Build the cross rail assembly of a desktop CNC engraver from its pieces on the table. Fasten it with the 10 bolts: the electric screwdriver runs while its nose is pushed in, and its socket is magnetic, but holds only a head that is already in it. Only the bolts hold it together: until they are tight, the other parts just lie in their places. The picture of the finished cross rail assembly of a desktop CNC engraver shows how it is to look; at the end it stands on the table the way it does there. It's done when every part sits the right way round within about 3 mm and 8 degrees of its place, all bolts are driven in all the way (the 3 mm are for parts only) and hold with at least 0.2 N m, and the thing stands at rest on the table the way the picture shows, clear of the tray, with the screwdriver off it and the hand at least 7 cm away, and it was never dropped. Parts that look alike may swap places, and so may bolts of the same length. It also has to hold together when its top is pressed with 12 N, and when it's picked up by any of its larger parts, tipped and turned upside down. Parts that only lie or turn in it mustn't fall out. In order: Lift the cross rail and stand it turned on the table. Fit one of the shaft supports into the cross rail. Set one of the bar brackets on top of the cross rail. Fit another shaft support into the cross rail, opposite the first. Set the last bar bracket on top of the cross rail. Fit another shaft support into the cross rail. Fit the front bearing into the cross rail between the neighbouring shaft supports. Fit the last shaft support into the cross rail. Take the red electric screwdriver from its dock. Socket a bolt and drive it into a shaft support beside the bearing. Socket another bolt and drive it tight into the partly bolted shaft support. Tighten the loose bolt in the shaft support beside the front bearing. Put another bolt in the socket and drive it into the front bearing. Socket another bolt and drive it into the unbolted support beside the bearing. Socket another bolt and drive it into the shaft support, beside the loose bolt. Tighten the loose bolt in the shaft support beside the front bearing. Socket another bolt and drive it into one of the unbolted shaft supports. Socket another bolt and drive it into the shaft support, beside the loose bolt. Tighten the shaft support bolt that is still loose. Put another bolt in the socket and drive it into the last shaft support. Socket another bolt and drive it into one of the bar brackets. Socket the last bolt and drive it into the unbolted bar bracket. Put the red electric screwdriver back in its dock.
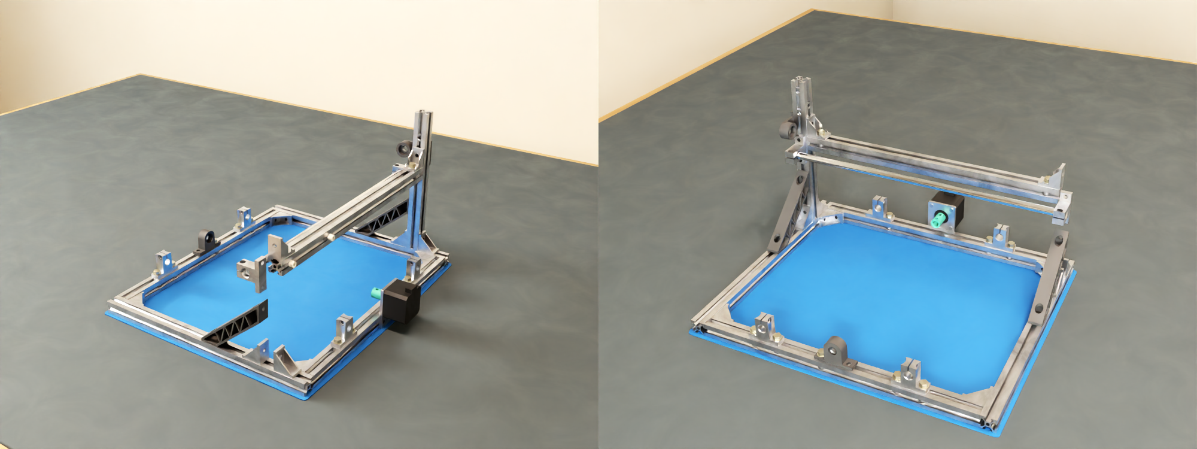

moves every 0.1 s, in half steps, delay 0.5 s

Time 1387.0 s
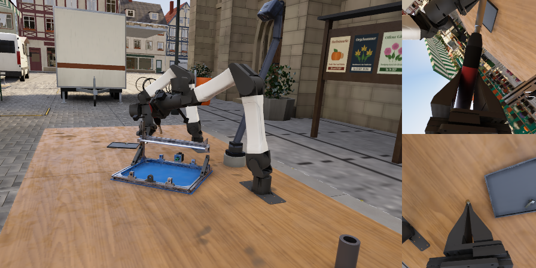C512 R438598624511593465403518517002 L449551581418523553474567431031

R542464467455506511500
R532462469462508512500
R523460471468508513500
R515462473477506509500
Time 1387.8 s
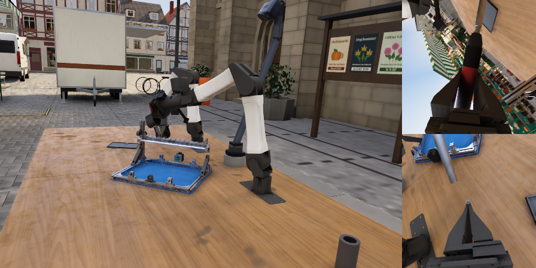C512 R456589613507566425402517506002 L449551581418523553474567431031

hold
hold
hold
hold
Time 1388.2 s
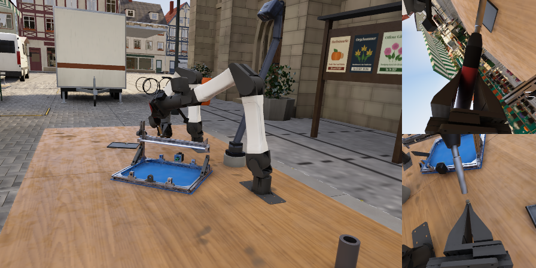C512 R457584610503560420401515507002 L449551581418523553474567431031

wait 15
R502494491498500500500
R502494489498500502500
R500492490 L491420506
R496490493
R494488491 L491424508
R494484491496502501500 L494428509516502519500
R496486491 L496430511
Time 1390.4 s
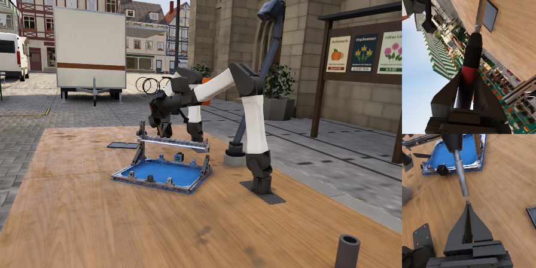C512 R457584609504560420401515507002 L449551581418523553474567431031

R498490490496502501500 L497430513518504517500
R500494490 L497428515
R502494487 L500426520520506518500
L500426520
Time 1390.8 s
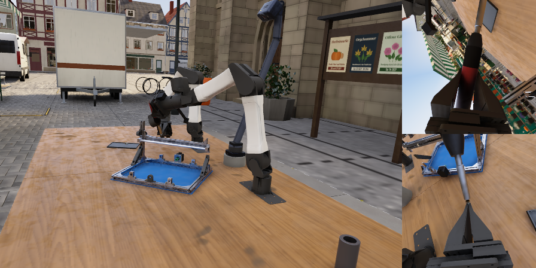C512 R457583607504559419401515506002 L450551582419523553473567431031

R502490489494502499500 L500430520520506516500
R502486491496500499500 L502436522519506514500
R500482492502500498500 L505442524519506513500
R500480492508500498500 L505444524517508513500
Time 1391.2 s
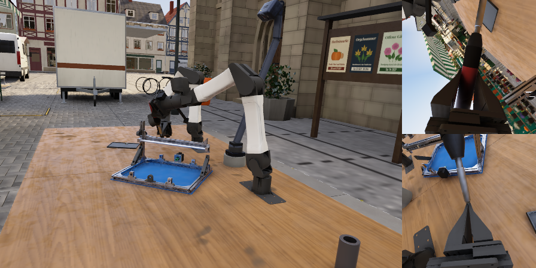C512 R457583607503559420401514507002 L450551582419523554473567431031

R498480492510498498500
R498480492510498500500
R498480492508498498500
R498480492510500500500
R498480490510500500500
